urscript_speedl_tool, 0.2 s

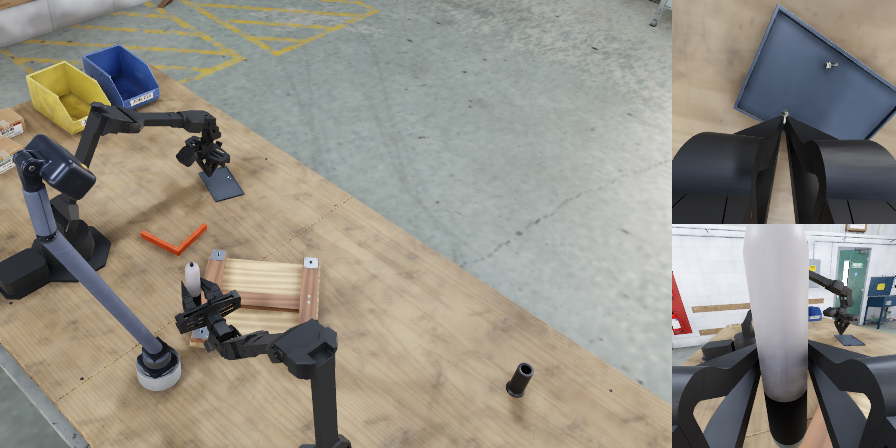R -220 1152 978, -58 -3 82, 82 0 58, 32. L -265 1305 1558, 0 100 0, 82 0 -57, 2. Camera 1339, 7 69 72, 99 -10 0

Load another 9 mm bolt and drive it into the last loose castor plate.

speedl(in_tool([0.000, 0.000, 0.000, 0.00, 0.00, 0.00]), a=5) # right
rq_move(174) # right
speedl(in_tool([0.001, 0.071, -0.071, 0.01, -0.01, -0.48]), a=5) # left
rq_move(255) # left
